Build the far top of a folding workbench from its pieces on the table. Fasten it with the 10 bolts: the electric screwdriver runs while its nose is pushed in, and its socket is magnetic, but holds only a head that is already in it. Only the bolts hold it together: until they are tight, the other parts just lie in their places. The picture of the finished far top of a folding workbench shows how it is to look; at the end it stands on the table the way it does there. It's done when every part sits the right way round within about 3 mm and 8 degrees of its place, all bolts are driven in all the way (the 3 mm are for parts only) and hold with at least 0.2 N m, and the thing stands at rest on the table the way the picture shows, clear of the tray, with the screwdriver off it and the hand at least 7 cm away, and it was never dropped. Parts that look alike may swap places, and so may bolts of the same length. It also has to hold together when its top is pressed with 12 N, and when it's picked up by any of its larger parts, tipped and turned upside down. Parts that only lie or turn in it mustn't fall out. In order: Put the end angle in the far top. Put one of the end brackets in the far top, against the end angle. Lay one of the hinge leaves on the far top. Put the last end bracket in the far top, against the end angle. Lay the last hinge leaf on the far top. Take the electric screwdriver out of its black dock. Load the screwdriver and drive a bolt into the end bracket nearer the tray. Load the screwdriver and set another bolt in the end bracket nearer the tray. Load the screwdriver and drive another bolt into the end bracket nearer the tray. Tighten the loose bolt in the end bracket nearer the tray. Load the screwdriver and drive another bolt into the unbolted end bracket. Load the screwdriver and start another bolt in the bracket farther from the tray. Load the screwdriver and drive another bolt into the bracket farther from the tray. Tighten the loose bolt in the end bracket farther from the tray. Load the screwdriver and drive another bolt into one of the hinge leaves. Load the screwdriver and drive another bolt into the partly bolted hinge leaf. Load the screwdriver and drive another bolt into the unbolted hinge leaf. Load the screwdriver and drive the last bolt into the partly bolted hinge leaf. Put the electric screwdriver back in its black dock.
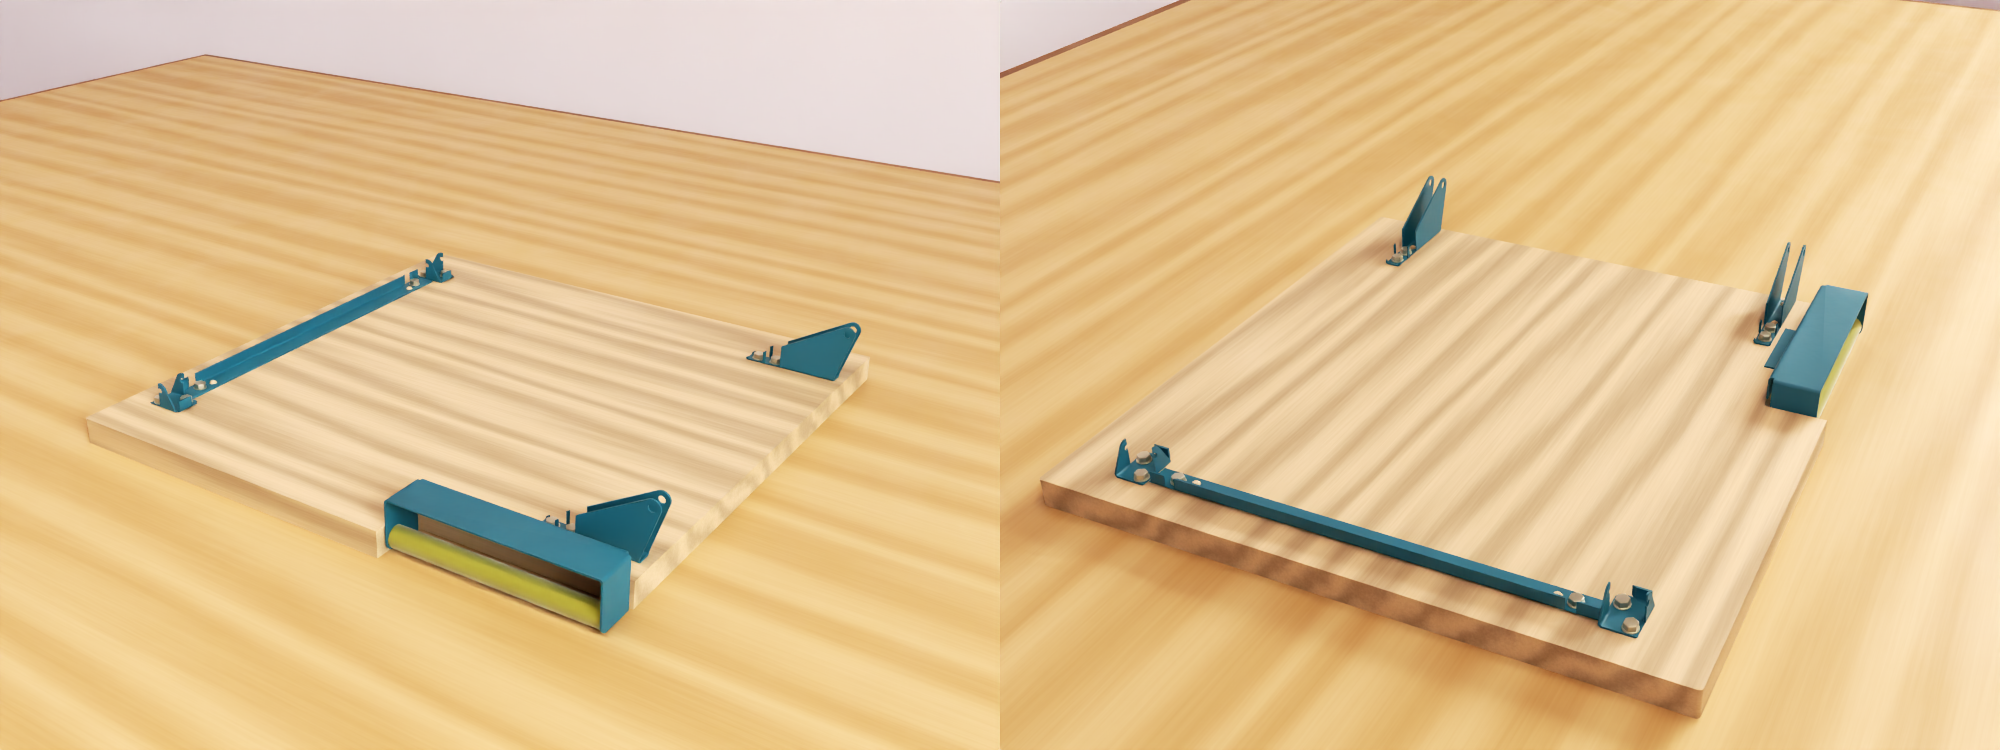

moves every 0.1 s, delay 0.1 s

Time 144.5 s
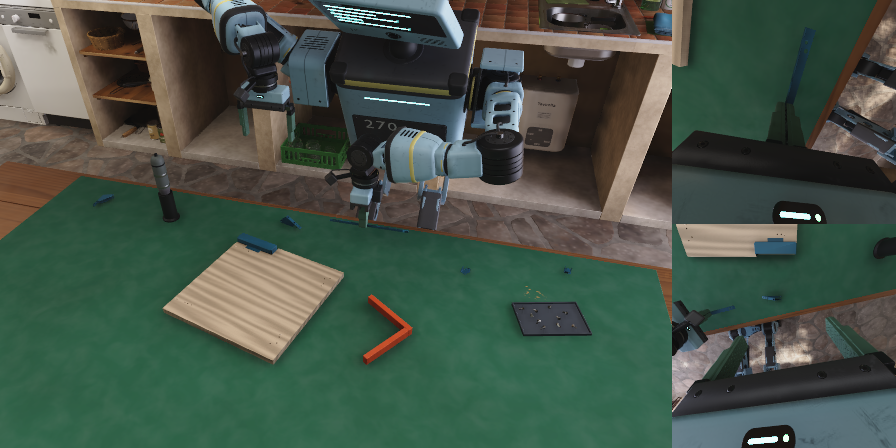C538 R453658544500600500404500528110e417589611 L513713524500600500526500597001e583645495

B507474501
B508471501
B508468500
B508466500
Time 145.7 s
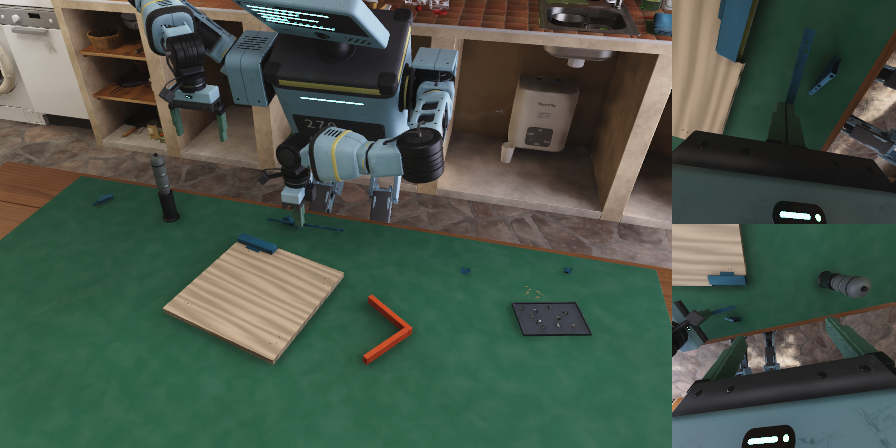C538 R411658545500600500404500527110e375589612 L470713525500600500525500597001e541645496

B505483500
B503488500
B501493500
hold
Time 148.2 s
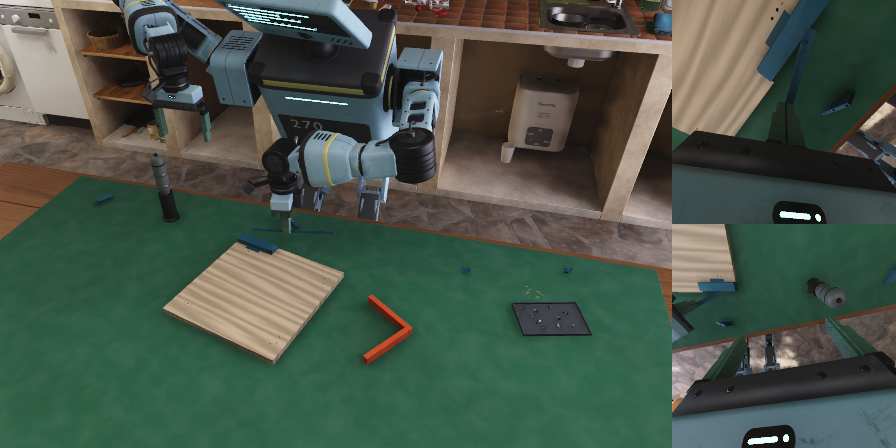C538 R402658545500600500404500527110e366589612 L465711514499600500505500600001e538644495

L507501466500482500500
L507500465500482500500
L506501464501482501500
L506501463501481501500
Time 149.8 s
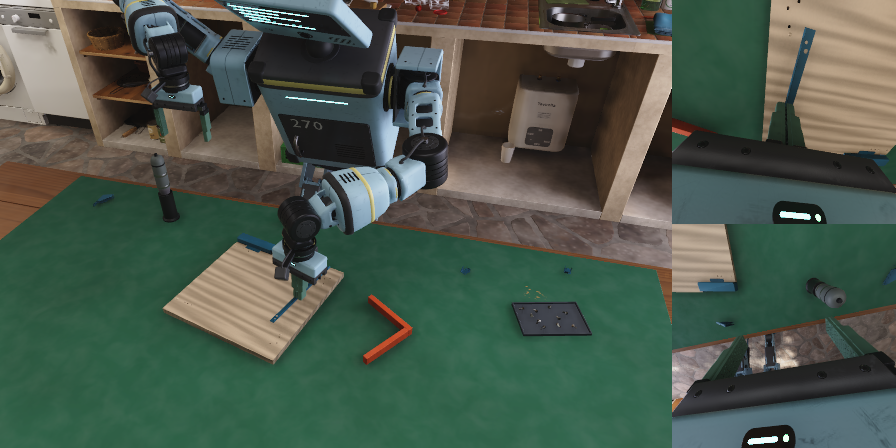C538 R402658545500600500404500527110e366589612 L476712457495600503416494554001e545647495

L502508492500496500500
L500511496500498500500
L500511498
L500507499
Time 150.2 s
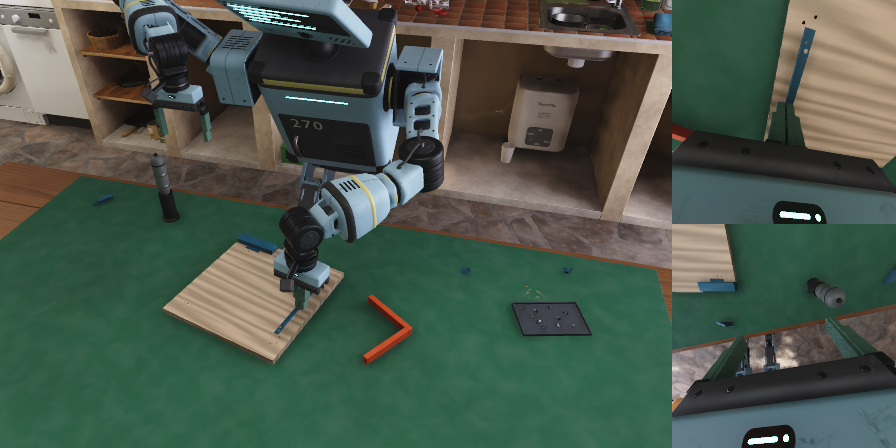C538 R402658545500600500404500527110e366589612 L477716454495600503413494549001e543650495

L500504499
hold
hold
hold
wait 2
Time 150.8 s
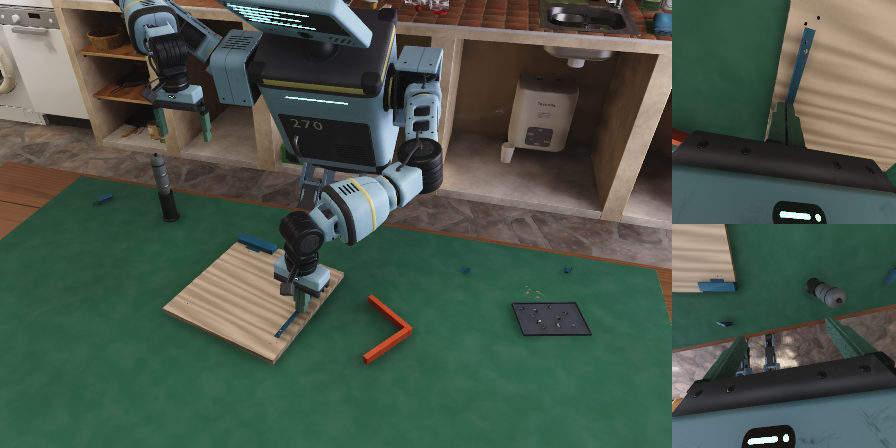C538 R402658545500600500404500527110e366589612 L477718453495600502413494549001e543651495

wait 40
L500500500500500499500
L500501499
L499502499499500498500
L499502500499499497500
L499502500499499497500
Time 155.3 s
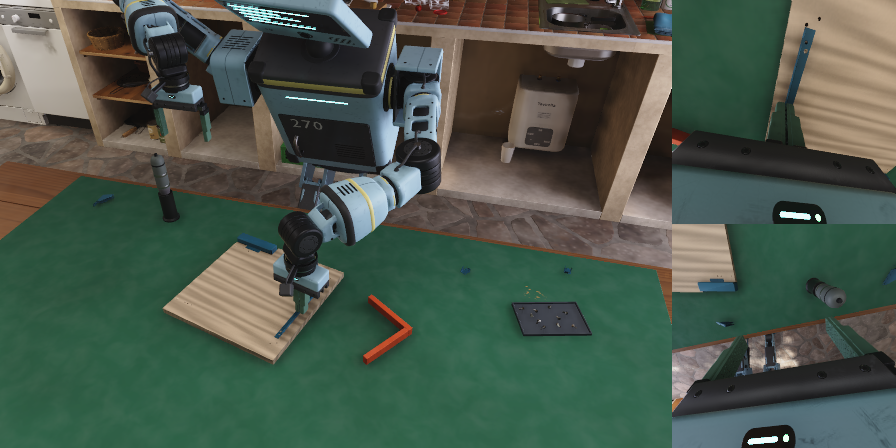C538 R402658545500600500404500527110e366589612 L477718453497600502413496549001e541651495

L499502500499500498500
L499503501
L500503500
L500503500
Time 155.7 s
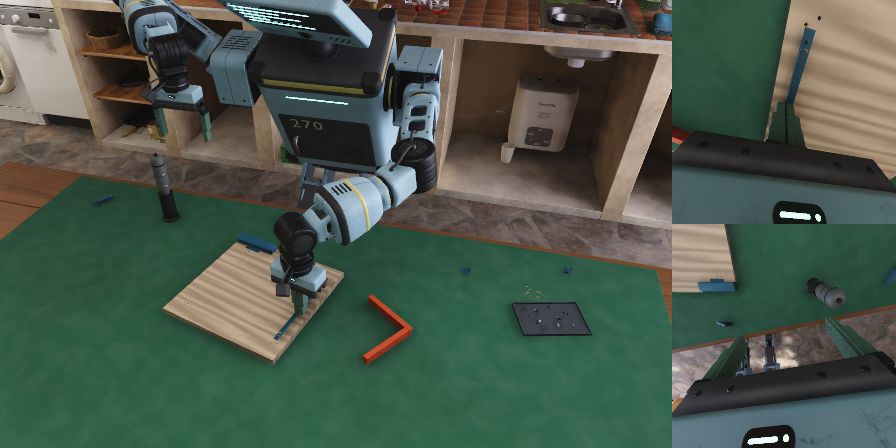C538 R402658545500600500404500527110e366589612 L476719453500600501413499549001e539651496

L500502501
hold
hold
hold
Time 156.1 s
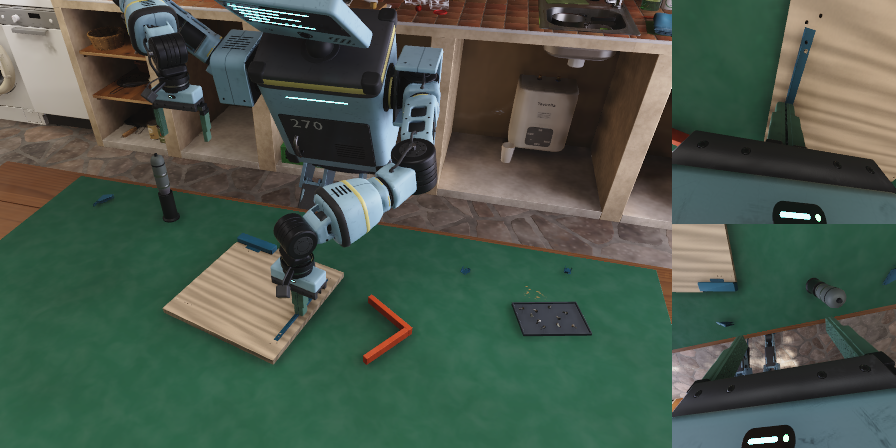C538 R402658545500600500404500527110e366589612 L476720454500600501413499549001e539651496

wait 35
L500500500500500500509
hold
hold
hold
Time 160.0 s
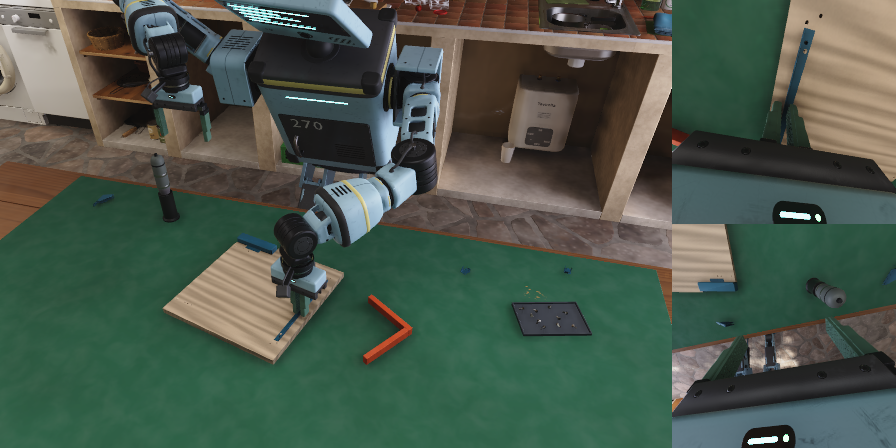C538 R402658545500600500404500527110e366589612 L476720454500600501413499549009e539651496

L500498500
L500494500
L500485501500500500540
L500475501500500500540
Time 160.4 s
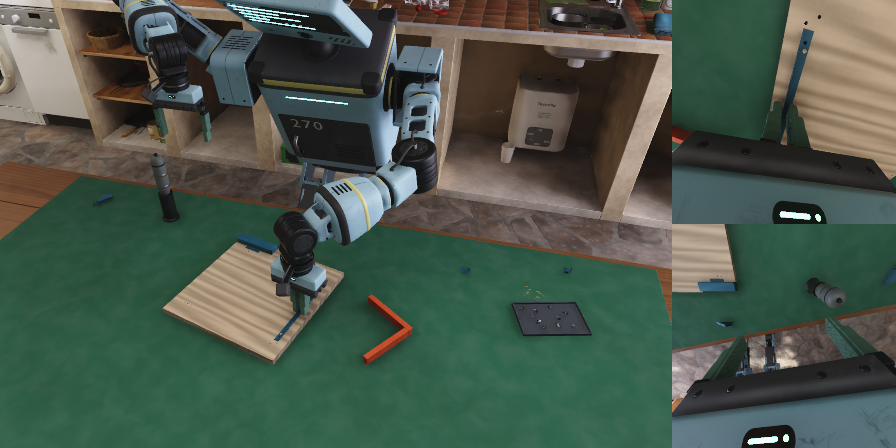C538 R402658545500600500404500527110e366589612 L476718454500600501413499549009e540651496

L501471500500500500536
L501474499
L501479499
L500486500
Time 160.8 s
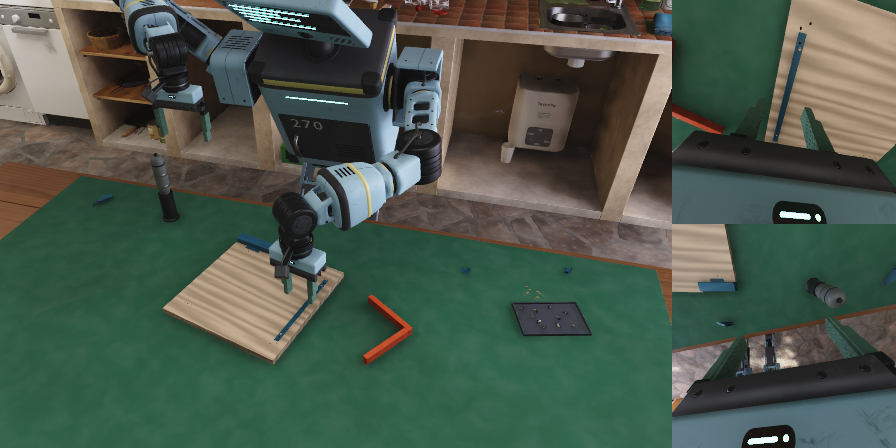C538 R402658545500600500404500527110e366589612 L477706454500600500413499549051e541645495

L500493500
hold
hold
hold
hold
L500500500
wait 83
L500499500
L500496500
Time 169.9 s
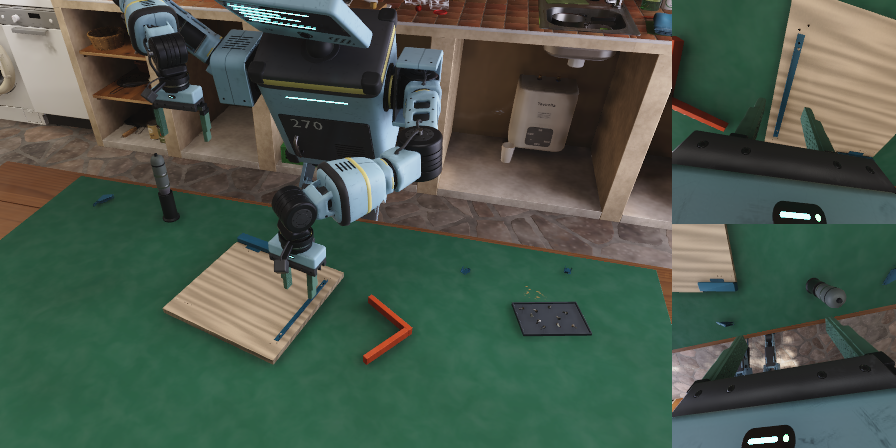C538 R402658545500600500404500527110e366589612 L477703454500600501413499549051e541643495

L503495501
L509496504500501500500
L518498507500502500497
L529501510500503500500
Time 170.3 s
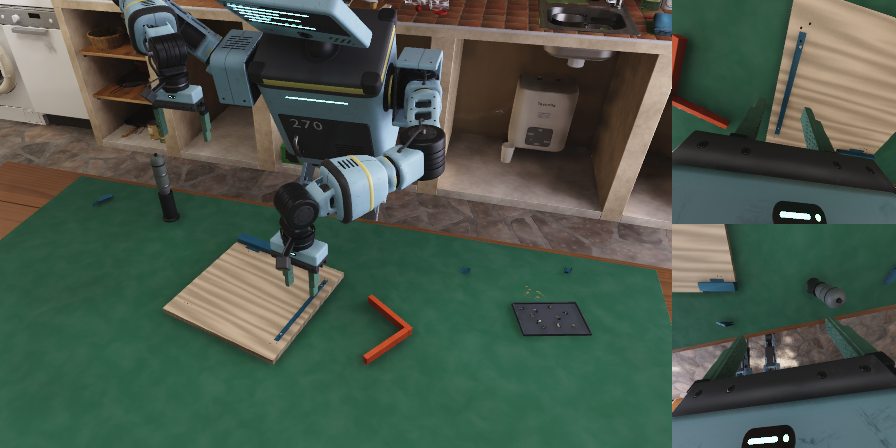C538 R402658545500600500404500527110e366589612 L479702455500600500413499550050e547642495

L538503513500504500497
L543503516500505500500e548496503
L546503518500505500497
L547503519501505499500
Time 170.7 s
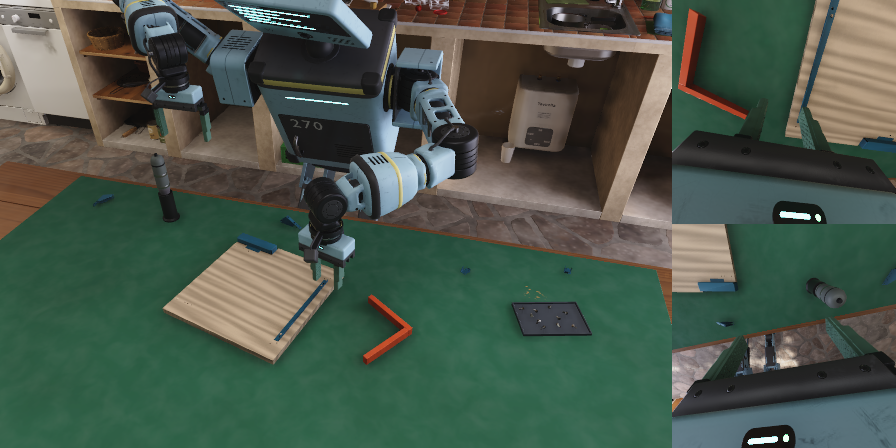C538 R402658545500600500404500527110e366589612 L494703460500600500416500555045e563641495

L547504518501505499497
L546505517500505500500
L545505517500505500497
L544504517501505500500
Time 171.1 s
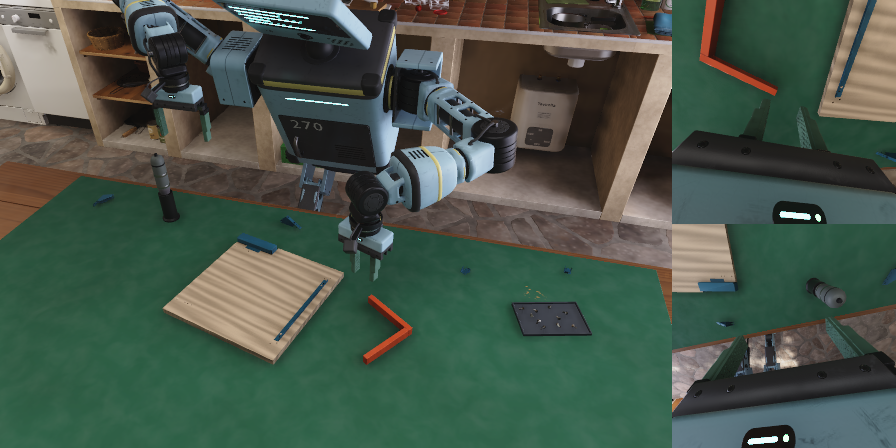C538 R402658545500600500404500527110e366589612 L515705468500600500421500561039e584641501

L543504517501505500497e539499523
L544504517500505500500
L545504518500505499497
L546504518500505499500
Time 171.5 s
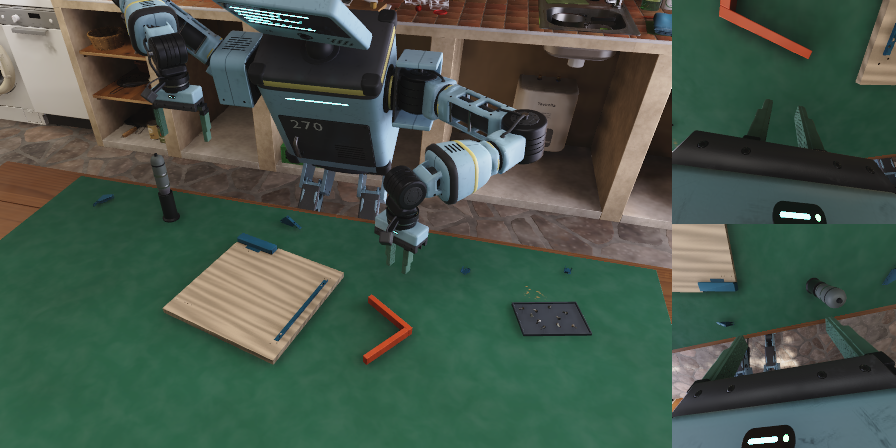C538 R402658545500600500404500527110e366589612 L534706476499600499426500567033e602642512

L546503518500505500500
L545502518501505500500
L543501517501505499500
L542500517500505499500
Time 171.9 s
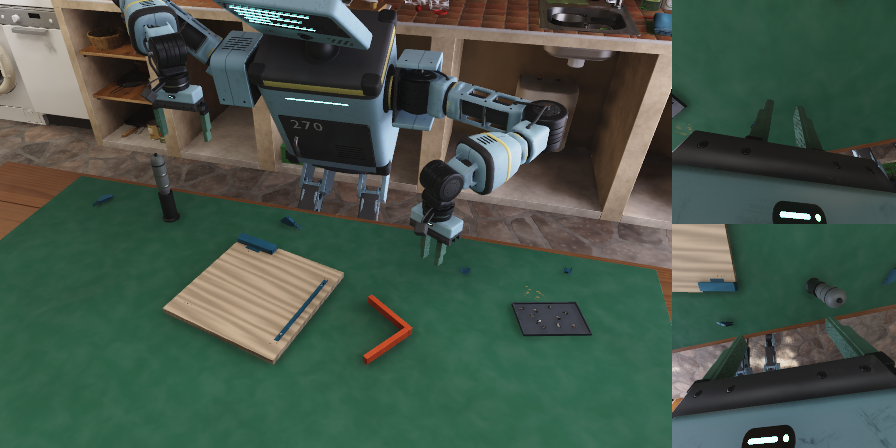C538 R402658545500600500404500527110e366589612 L555708484500600500431500573030e618643528

L539501516500504500503
L534503513500504500500
L527506509500503500500
L517510506500502500497
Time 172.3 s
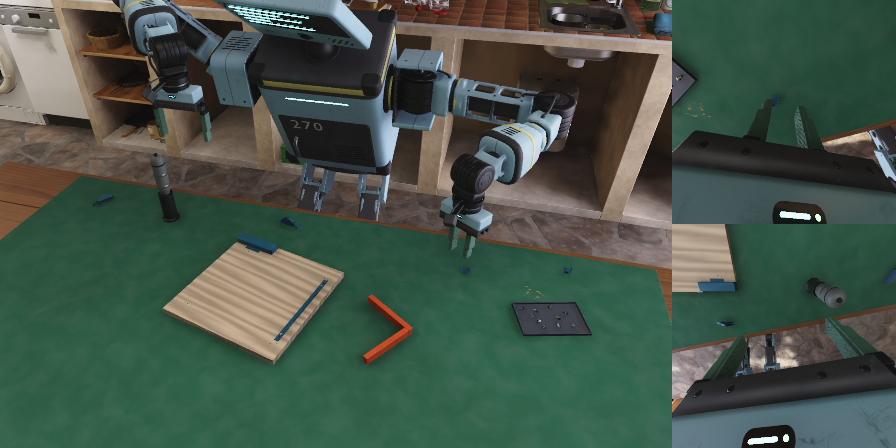C538 R402658545500600500404500527110e366589612 L572708491500600499437501577033e627644544

L510512504
L505511502
L502508500
L500504499
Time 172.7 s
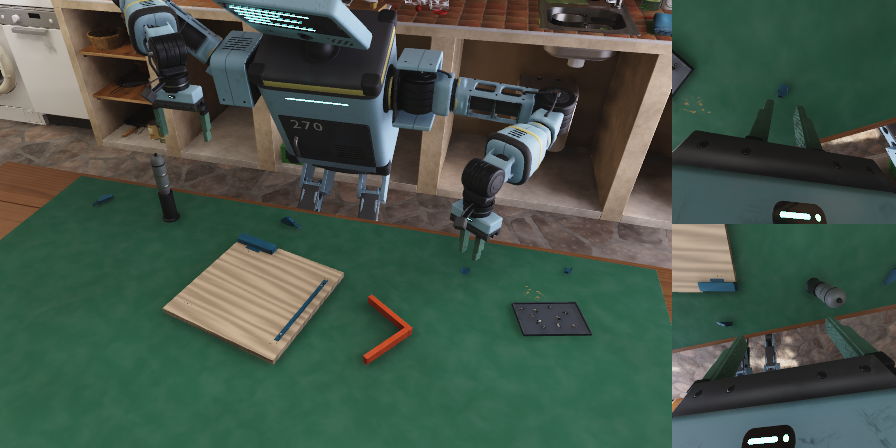C538 R402658545500600500404500527110e366589612 L577713493500600499438501578030e629645549

hold
L500500500500500500503
L500500500
L500500500500500500497
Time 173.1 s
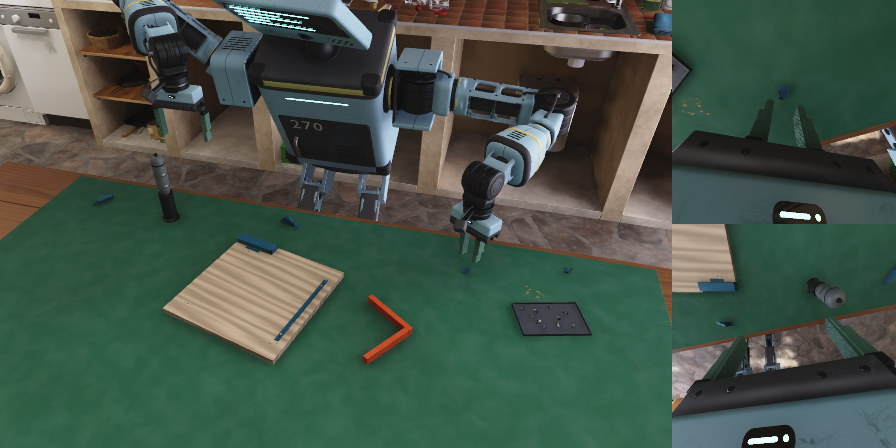C538 R402658545500600500404500527110e366589612 L577714493500600499438501578033e629645548

hold
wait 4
L500500500500500500503
hold
hold
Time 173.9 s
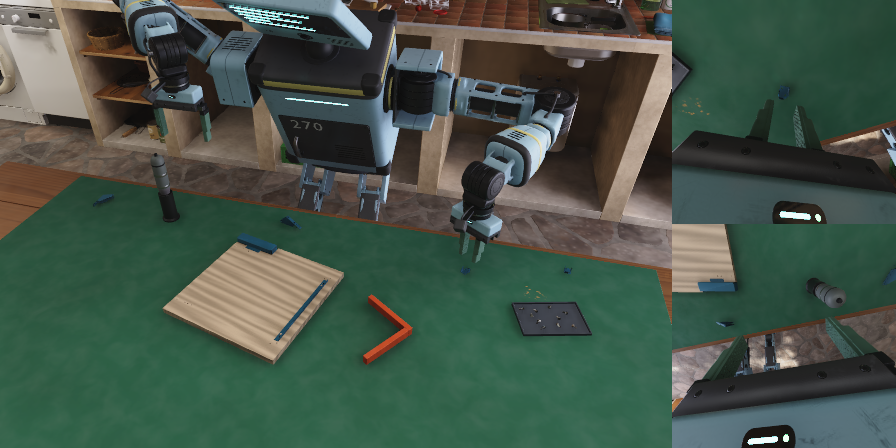C538 R402658545500600500404500527110e366589612 L577714493500600499438501578029e629645548

L500500500500500500497
hold
L500500500500500500497
hold
